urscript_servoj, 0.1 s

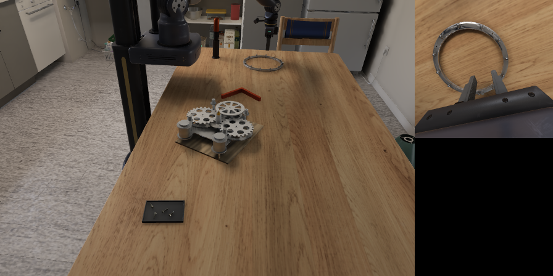R joints -39 72 52 0 56 45, 525 376 851, 0 -1 -100, 9 100 -1, 36. Torso joints 594. Base. Camera 385 -1411 1439, -9 81 -57, 99 12 1
servoj([-0.6838, 1.2565, 0.9161, -0.0072, 0.9697, 0.7830])
rq_move(172)
set_torso([0.594])
set_base([0.000, 0.000, 0.0000])

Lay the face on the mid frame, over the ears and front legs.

servoj([-0.7345, 1.3349, 0.7294, 0.0000, 1.0780, 0.8905])
set_base([0.000, 0.000, 0.0001])
